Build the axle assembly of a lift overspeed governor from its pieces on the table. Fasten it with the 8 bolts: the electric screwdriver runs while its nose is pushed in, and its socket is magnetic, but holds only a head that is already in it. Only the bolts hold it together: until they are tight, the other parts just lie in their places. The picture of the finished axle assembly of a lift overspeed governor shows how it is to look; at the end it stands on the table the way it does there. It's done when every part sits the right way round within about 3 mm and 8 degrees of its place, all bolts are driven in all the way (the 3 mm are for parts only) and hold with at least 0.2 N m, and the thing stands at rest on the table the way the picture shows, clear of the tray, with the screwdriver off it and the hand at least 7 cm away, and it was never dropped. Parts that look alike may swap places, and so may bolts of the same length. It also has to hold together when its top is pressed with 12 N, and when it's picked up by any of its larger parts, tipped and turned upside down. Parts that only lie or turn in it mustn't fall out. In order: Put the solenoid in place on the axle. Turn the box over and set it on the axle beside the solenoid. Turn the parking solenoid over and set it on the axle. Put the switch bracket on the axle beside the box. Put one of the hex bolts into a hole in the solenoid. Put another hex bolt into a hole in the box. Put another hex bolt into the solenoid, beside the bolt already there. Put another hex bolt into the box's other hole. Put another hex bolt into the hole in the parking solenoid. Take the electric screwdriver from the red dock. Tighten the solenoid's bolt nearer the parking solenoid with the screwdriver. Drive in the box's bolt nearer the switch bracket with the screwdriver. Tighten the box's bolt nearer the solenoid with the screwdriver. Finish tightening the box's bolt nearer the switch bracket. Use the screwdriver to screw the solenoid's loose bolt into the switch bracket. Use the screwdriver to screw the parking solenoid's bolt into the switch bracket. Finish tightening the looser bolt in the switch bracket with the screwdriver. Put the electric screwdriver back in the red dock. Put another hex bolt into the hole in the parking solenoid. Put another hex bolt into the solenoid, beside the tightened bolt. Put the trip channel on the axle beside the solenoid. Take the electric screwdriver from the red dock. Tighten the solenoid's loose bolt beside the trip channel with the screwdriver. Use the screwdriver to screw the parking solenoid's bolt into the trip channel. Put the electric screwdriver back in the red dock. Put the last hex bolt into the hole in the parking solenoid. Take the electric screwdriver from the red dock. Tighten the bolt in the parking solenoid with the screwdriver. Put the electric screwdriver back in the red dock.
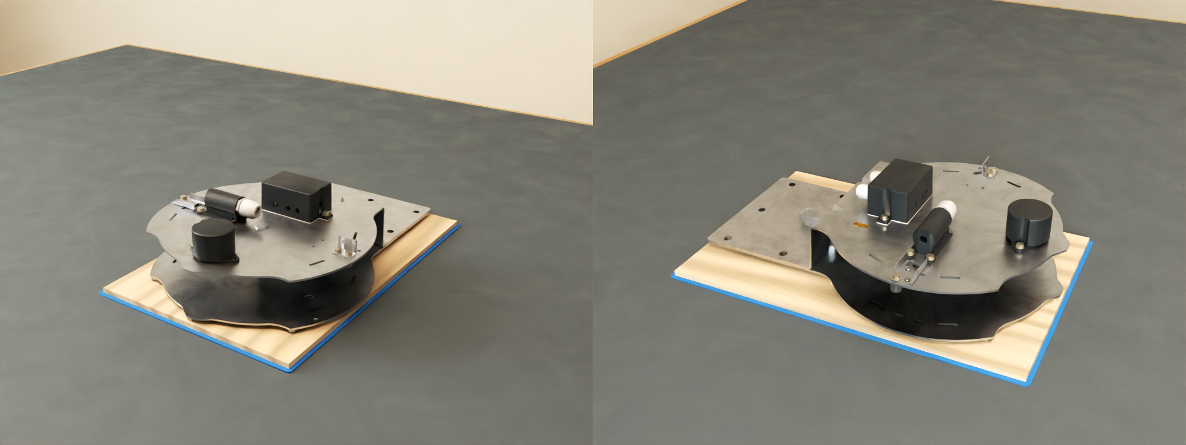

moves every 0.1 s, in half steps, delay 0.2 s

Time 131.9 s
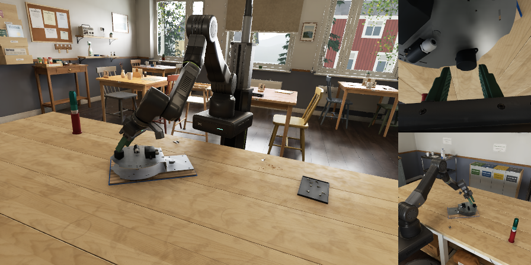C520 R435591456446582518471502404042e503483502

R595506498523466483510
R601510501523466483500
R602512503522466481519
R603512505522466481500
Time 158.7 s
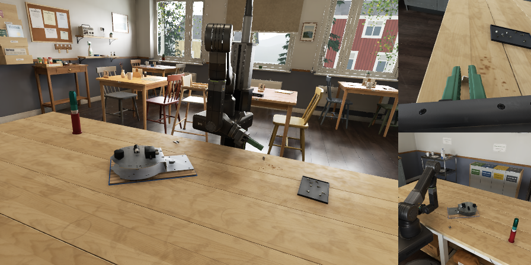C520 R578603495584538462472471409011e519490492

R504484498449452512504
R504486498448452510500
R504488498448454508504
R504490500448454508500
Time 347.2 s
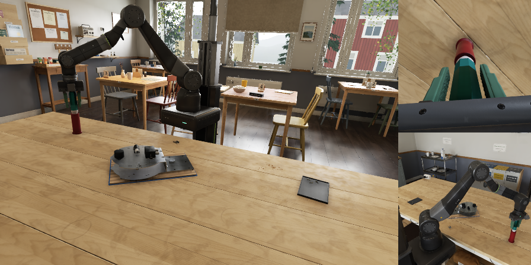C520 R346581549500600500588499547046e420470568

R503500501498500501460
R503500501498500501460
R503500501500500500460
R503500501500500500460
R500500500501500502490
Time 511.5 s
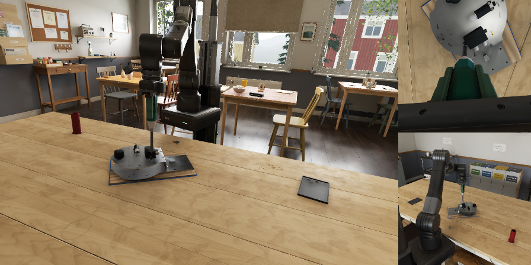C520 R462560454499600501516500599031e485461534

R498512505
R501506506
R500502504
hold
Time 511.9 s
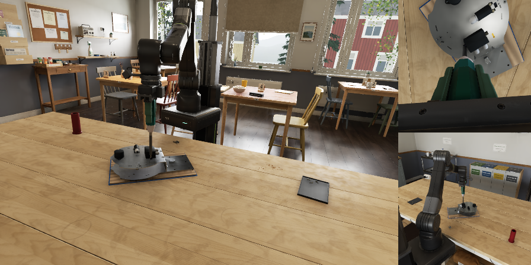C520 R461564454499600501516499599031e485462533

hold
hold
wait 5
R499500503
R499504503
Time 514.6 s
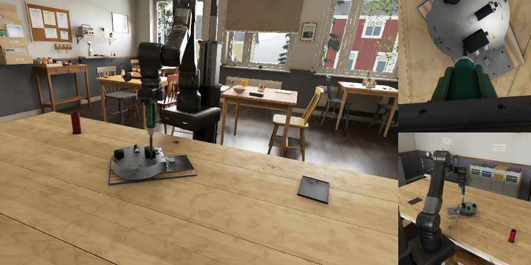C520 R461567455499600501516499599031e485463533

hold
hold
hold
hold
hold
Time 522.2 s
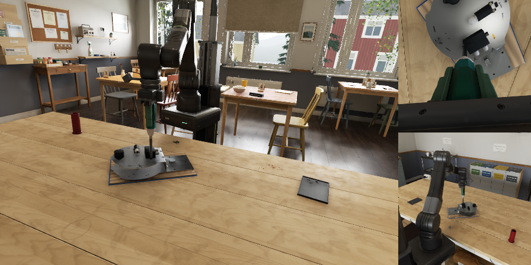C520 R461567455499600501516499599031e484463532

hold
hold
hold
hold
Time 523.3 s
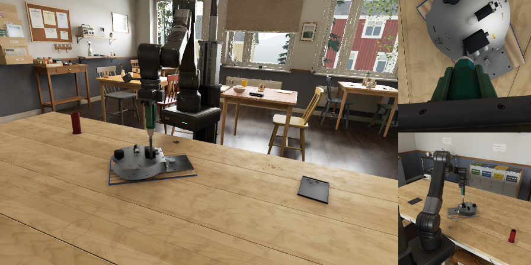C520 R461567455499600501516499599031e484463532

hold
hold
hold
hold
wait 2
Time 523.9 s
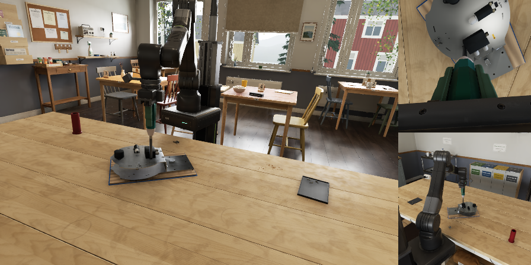C520 R461567455499600501516499599031e484463532

hold
hold
hold
hold
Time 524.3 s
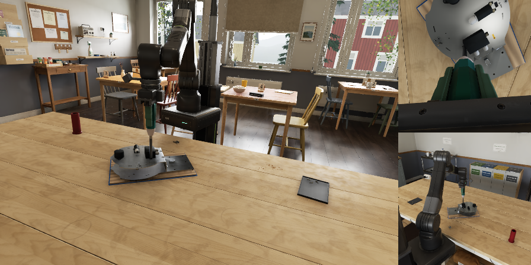C520 R461567455499600501516499599031e484463532

hold
hold
hold
R499496503
R499494503
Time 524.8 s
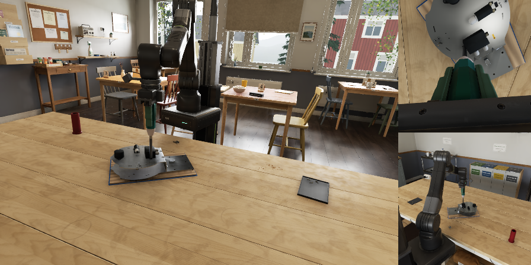C520 R461567455499600501516499599031e484463532

R499492503
R499488503
R500486504
hold
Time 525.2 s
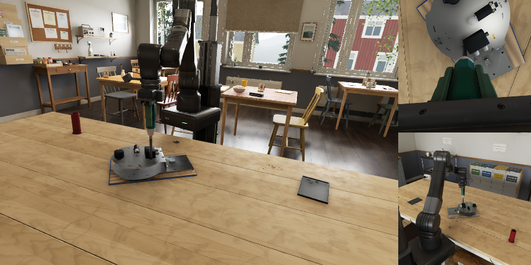C520 R461567455499600501516499599031e484463532

hold
hold
hold
hold
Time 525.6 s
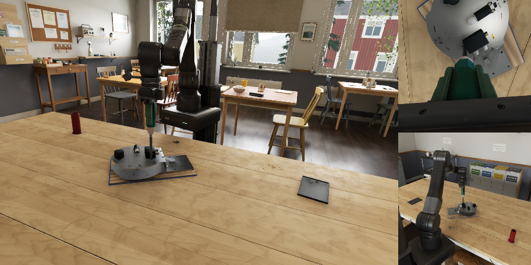C520 R461566455499600501516499599031e485462533

R500494504
R499494503
R499494503
R500494500
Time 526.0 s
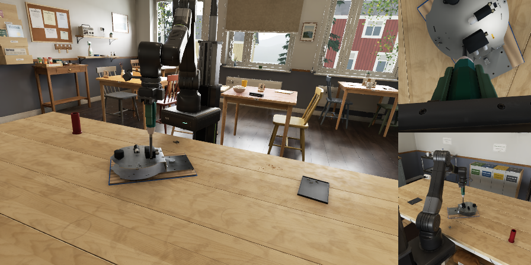C520 R461566455499600501516499599031e485462533

hold
R501494502
R499494503
hold
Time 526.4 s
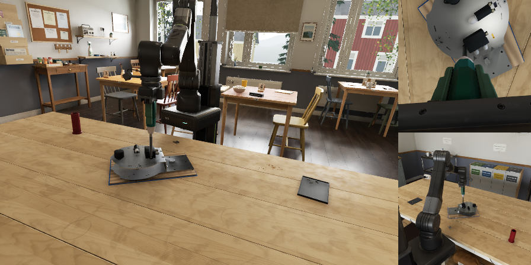C520 R461565455499600501516499599031e485462533

hold
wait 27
R499494503
R499490503
R500484500
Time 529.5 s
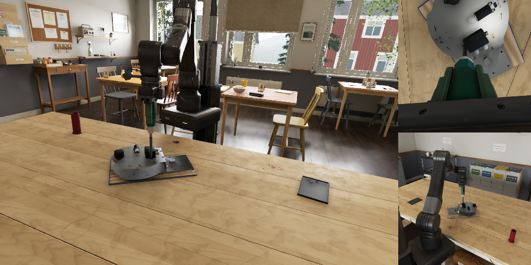C520 R461565455499600501516499599031e485462533

R500476500
R498470505
R497468515
R495472528
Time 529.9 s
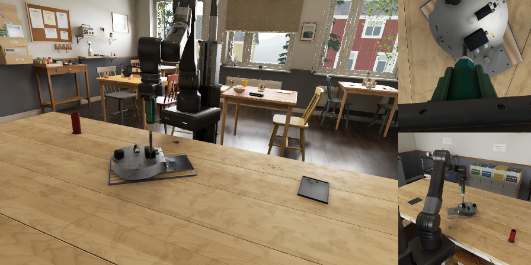C520 R461562454499600501516499599031e485462534

R490482544
R485492556
R485500559
R488504552
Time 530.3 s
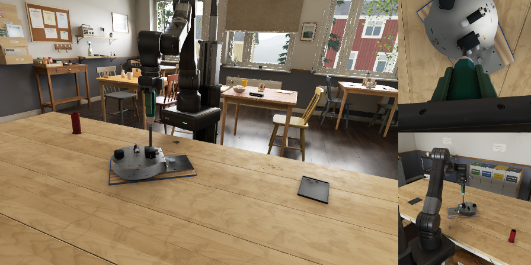C520 R460558461499600501516500599031e484457539

R491504537
R495502521
R499500510
hold
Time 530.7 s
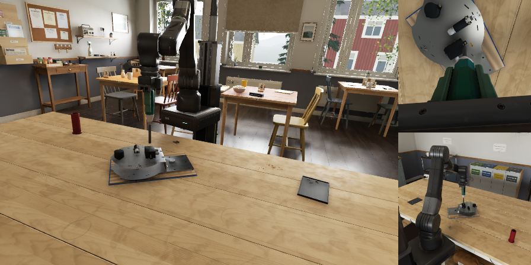C520 R458559470499600501516500599031e484453546

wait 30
R497500504
R495504503
R495512503
R496518505
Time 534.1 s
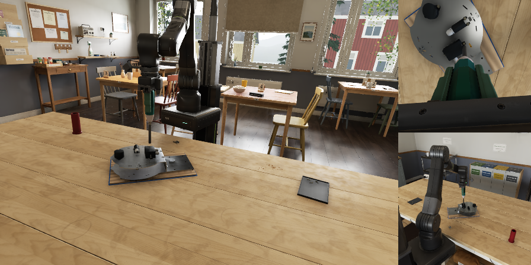C520 R457560471499600501516499599031e483453546

R497520504
R500518500
R500512500
R501506502
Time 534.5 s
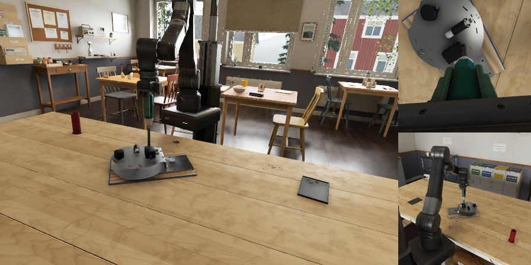C520 R456564471499600501516499599031e483454544

R499504503
R499504503
R499504503
R499504503
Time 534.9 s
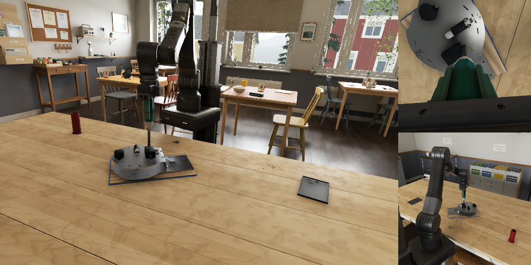C520 R457566470499600501516499599031e483455543

hold
R499504503
hold
hold
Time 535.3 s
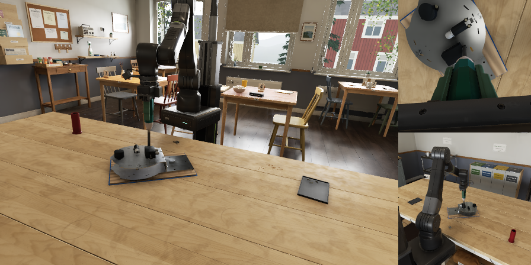C520 R457567470499600500516500599031e482455542

hold
hold
R501500502
hold
R502498504
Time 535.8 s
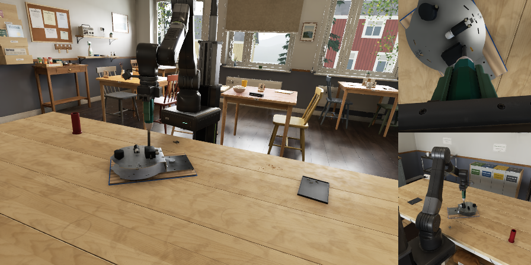C520 R457567470499600501516500599031e482456542

hold
hold
hold
hold
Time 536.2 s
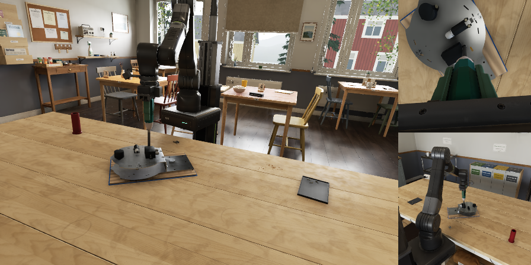C520 R457567470499600501516500599031e483455542

R499498503
hold
hold
hold
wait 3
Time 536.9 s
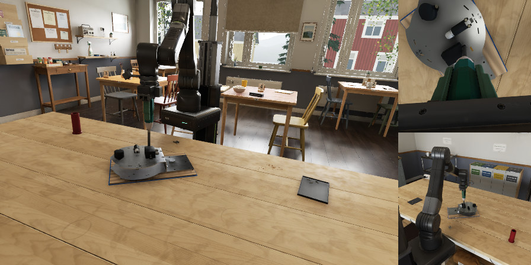C520 R457567470499600501516500599031e483455542

hold
hold
hold
hold
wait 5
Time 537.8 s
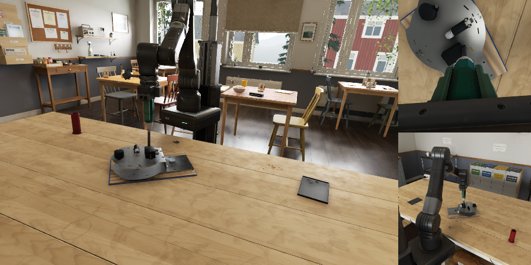C520 R457567470499600501516500599031e483455542

hold
hold
hold
hold
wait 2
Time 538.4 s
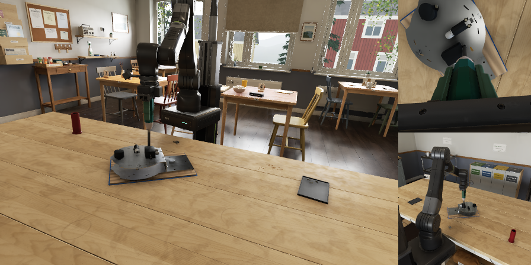C520 R457567470499600501516500599031e483455542

hold
hold
hold
hold
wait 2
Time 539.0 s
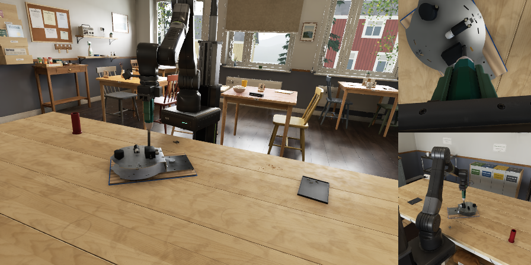C520 R457567470499600501516500599031e483455542

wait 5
R499500503
R499502503
R501506502
R501508502
R501506502
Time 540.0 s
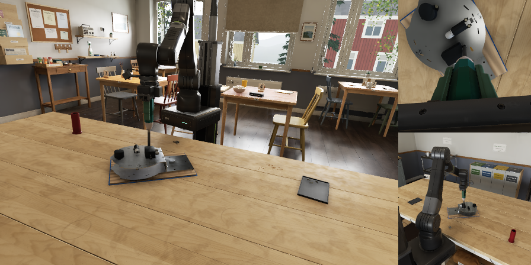C520 R457567470499600501516500599031e483455542

R499506503
hold
R499506503
hold
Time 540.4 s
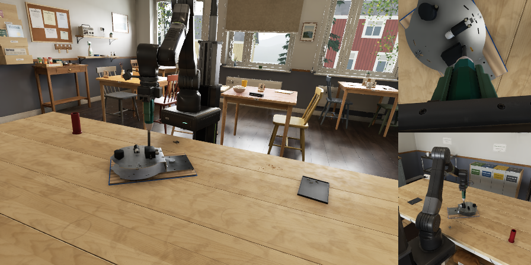C520 R457568470499600501516499599031e483456542

hold
hold
hold
hold
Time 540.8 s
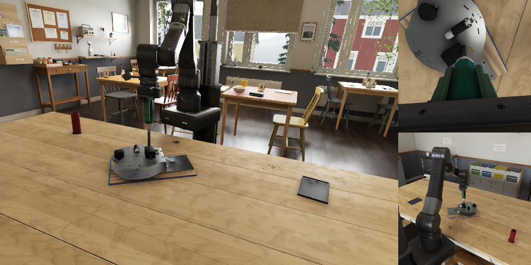C520 R457568470499600501516499599031e483456542

hold
hold
R499506503
hold
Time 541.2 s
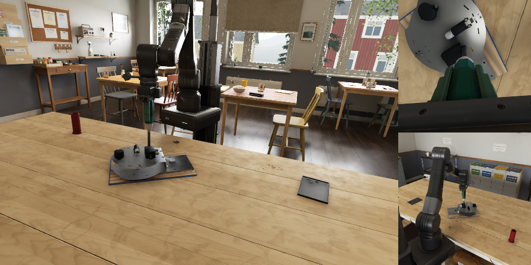C520 R457568470499600501516499599031e483456542

hold
hold
hold
hold
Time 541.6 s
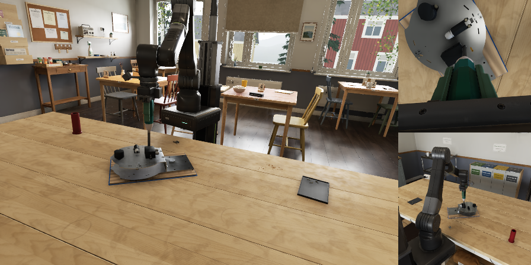C520 R457568470499600501516499599031e482456542

hold
hold
hold
hold
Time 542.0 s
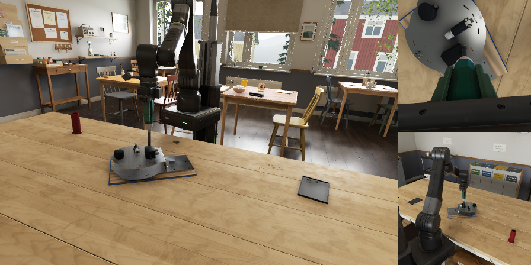C520 R457568470499600501516499599031e482456542

hold
R501506502
hold
hold
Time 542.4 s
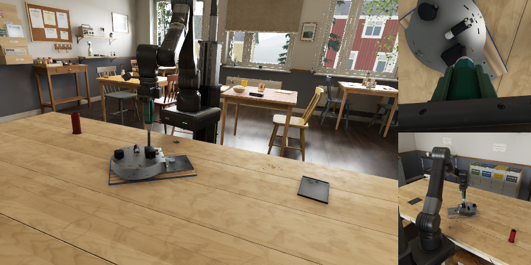C520 R457568470499600501516499599031e482456542

hold
hold
hold
hold
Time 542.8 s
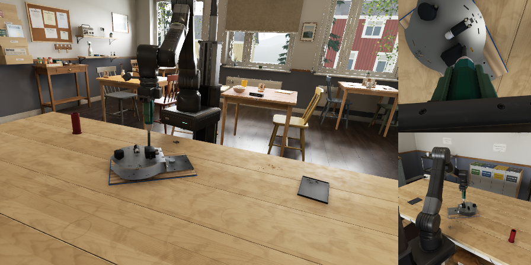C520 R457568470499600501516499599031e483456541

hold
hold
R499506503
hold
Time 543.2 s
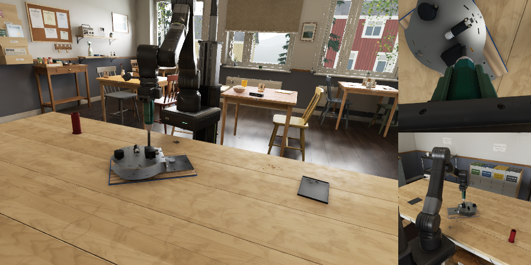C520 R457568470499600501516499599031e483456541

hold
hold
hold
hold
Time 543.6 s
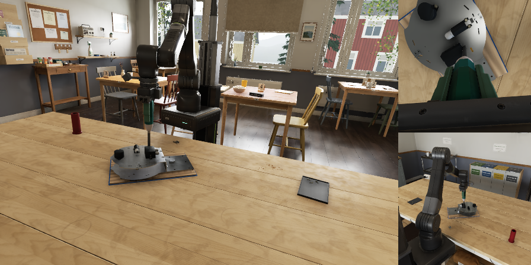C520 R457569470499600501515500599031e482456541

hold
hold
hold
hold
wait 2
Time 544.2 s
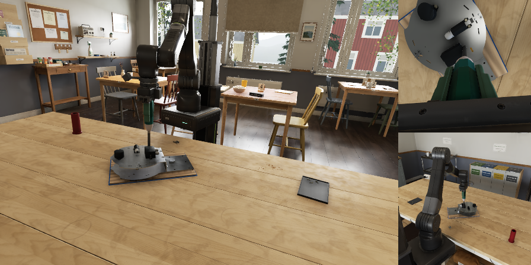C520 R457569470499600501516499599031e482456541

hold
hold
hold
hold
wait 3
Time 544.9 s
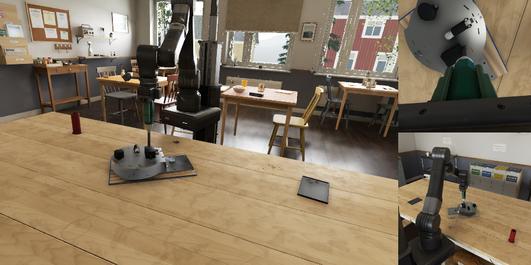C520 R457569470499600501516499599031e482456541

hold
hold
hold
hold
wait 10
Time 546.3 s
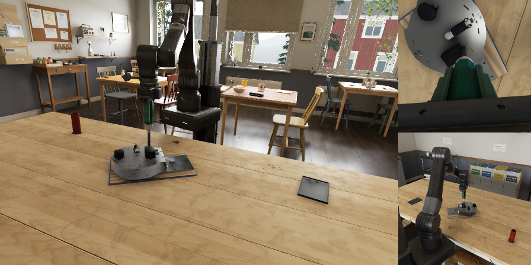C520 R457569470499600501516499599031e482456541

hold
hold
hold
hold
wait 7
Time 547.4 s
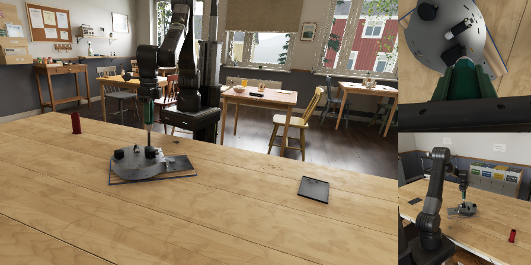C520 R457569470499600501516499599031e482456541

hold
hold
hold
hold
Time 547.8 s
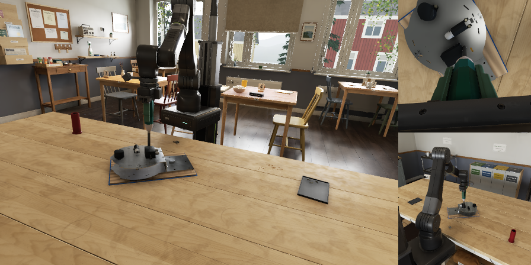C520 R457569470499600501516499599031e482456541

R501498502
R499492503
R500482504
R499472503
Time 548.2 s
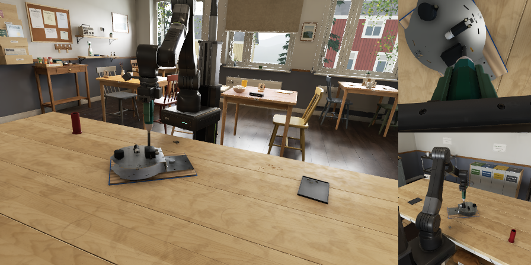C520 R457568470499600501516499599031e482456542

R501458497
R506460485
R510464465
R514472447
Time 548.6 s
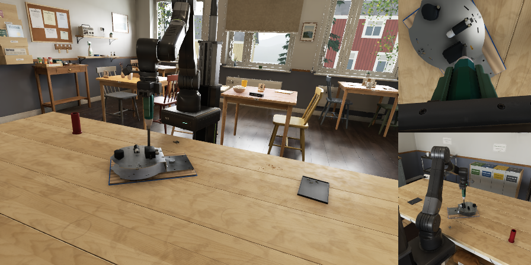C520 R457562470499600501516499599031e483454544

R517484445
R518496449
R512510464
R506520478
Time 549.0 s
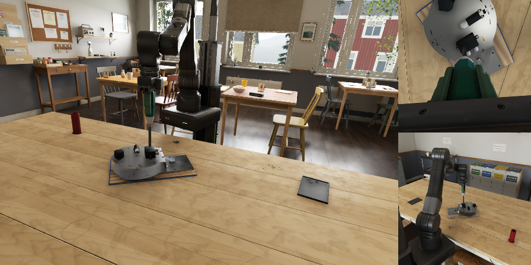C520 R460558459499600501516499599031e484457539

R501524493
R500522500
R500514504
R500508504
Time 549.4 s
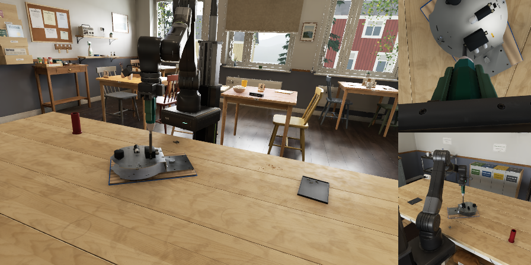C520 R461563454499600501516499599031e485462534

hold
hold
hold
hold
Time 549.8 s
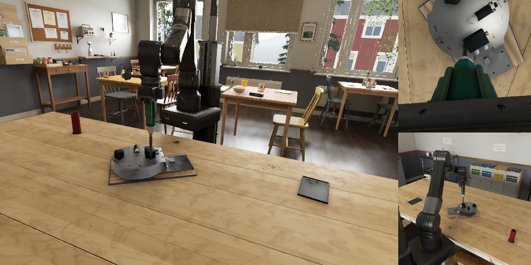C520 R461565454499600501516499599031e485462533

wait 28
R499498503
R499502503
R500504504
R498504505
R498504505
R499504503
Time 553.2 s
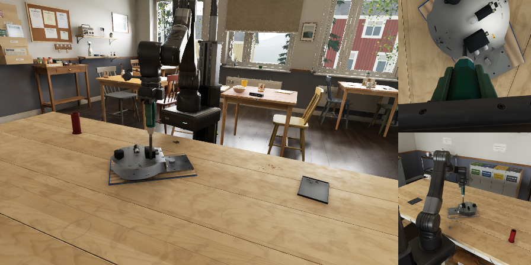C520 R461566454499600501516499599031e485463533

R499504503
R499508503
R499510503
hold
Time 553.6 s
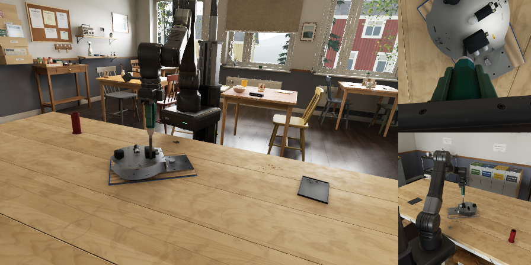C520 R461567455499600501516499599031e484463532

R499508503
R499508503
hold
hold
